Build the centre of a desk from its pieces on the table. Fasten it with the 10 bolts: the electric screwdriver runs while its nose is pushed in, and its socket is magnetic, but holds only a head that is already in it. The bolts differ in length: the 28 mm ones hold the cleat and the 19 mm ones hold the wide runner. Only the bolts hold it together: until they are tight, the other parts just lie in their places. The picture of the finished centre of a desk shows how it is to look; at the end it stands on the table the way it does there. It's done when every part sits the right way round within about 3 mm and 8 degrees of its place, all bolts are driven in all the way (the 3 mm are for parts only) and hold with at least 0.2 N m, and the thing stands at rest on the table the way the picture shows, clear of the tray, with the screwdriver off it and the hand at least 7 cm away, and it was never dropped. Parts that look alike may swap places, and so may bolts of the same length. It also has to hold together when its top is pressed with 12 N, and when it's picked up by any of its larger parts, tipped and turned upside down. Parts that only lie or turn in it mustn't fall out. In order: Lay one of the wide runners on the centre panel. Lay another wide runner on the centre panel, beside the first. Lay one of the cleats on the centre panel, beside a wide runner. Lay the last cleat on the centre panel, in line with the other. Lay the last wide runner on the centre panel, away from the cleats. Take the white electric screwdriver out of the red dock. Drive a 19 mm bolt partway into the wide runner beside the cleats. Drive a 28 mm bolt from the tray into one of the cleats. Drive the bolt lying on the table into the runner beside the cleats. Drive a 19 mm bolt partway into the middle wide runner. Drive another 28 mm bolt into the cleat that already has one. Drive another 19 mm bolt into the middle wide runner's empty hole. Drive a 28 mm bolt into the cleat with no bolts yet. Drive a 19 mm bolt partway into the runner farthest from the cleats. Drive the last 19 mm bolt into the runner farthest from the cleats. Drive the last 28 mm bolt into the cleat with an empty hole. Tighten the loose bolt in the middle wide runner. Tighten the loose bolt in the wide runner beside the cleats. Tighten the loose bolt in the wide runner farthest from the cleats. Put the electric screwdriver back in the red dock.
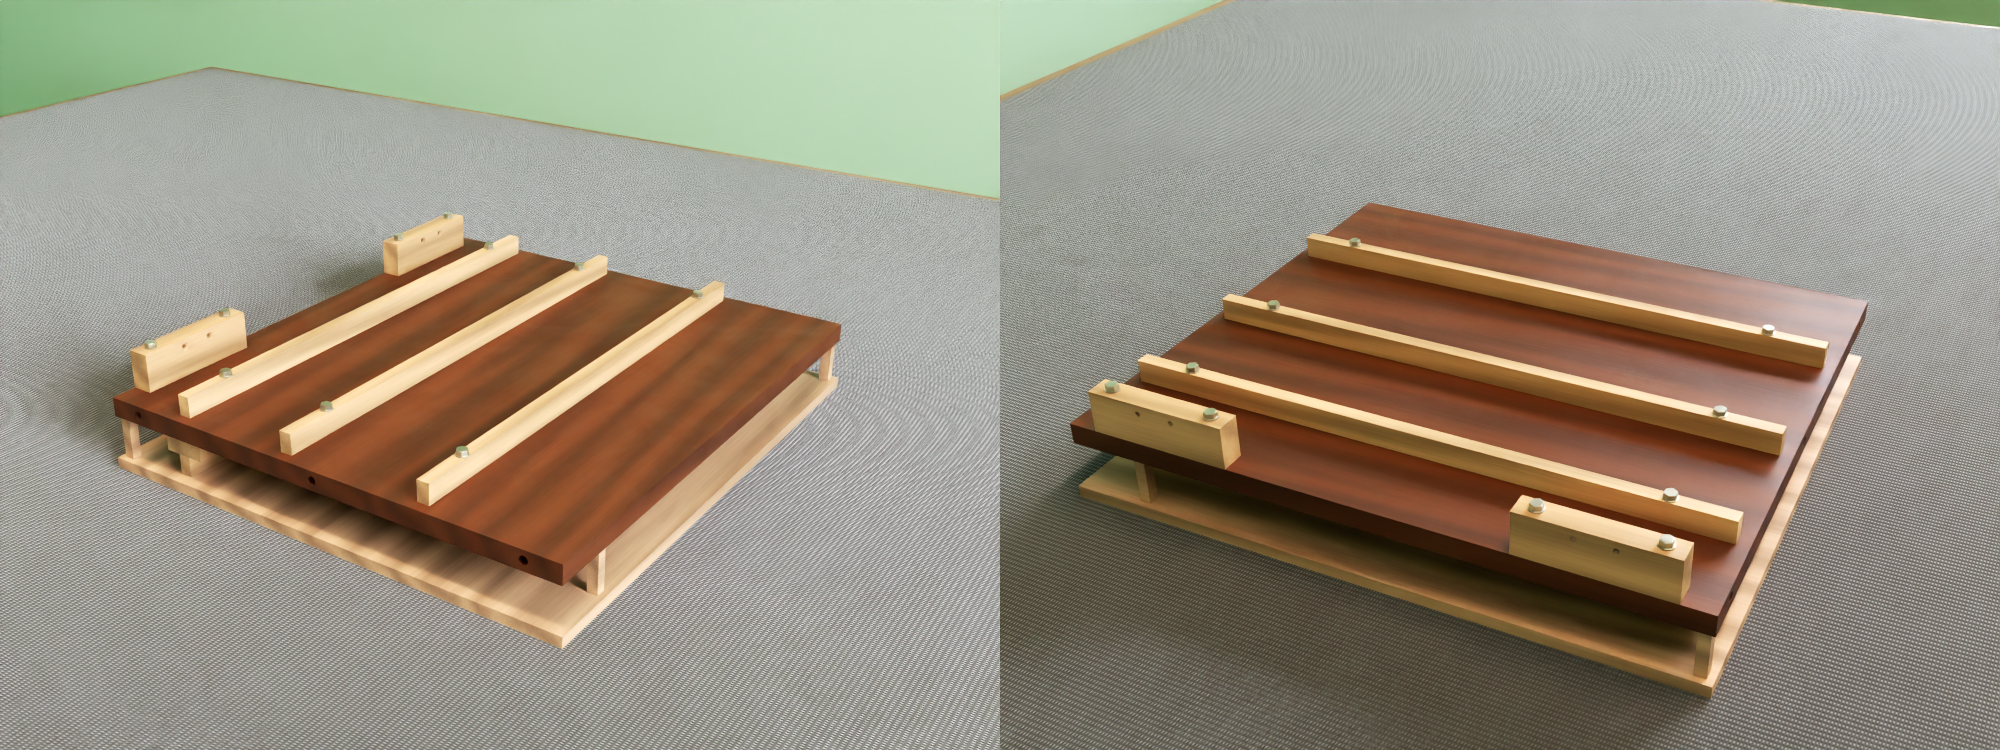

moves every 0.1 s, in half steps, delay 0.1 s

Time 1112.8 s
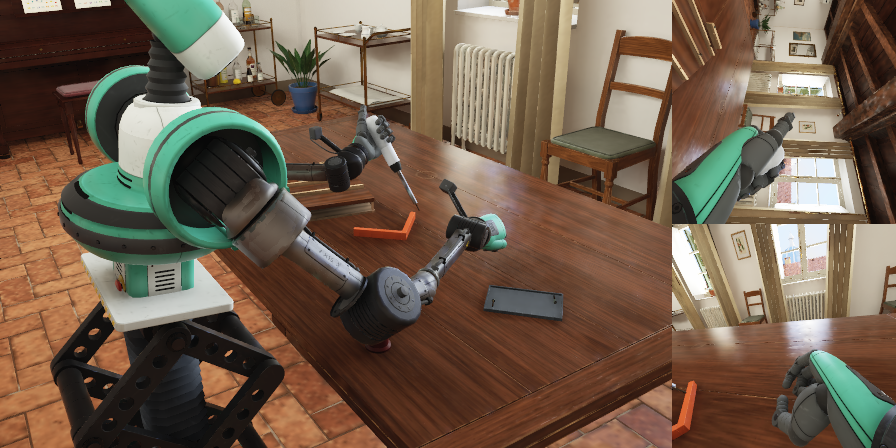C524 R565661578480568571592488538003t518534606i518560608m506544574r490540566l479539559e508631462 L524602634577441524506470405000t569406579i521466576m505472565r489473561l473469567e410624617

R502510441475528506500t500499501i500502501m500500501r500500501l500500501 L404486549512488519500
R504510442475528504500 L407488547512490519500
R506510443475528504500 L407494541512490519500
R503512444475528506500 L405494540512488519500
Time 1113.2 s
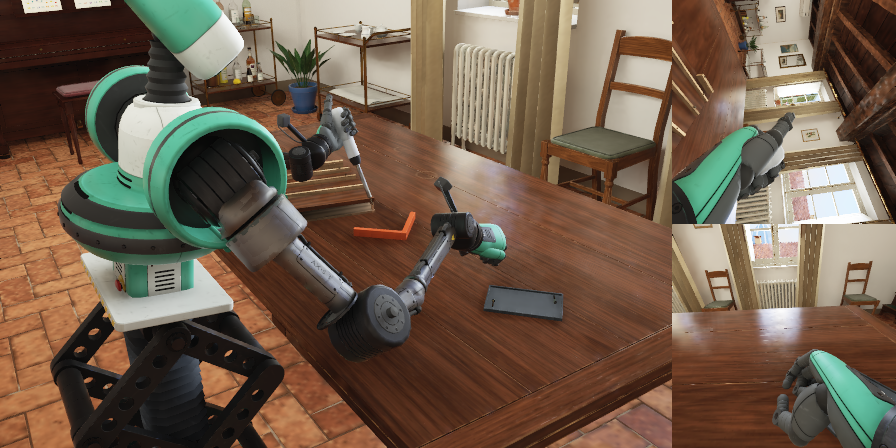C524 R565663565491579561598496520002t518535606i518560608m506544574r490540566l479539560e504635457 L504601644584451525517480404000t569406579i521466576m505472565r489473561l473469567e390613624

R504514442475528506500 L402494542512488519500
R501516443475528506500 L404492544512488519500
R501514443475528506500 L407492546512488519500
R500512445475528506500 L409494546512488519500
